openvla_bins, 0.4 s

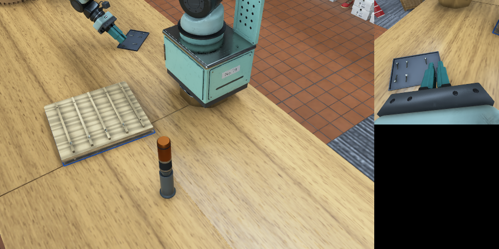R -283 -373 1553, 72 66 21, -35 60 -72, 10. Camera 912, -1 -69 -73

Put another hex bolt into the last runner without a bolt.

128 133 132 128 128 128 27
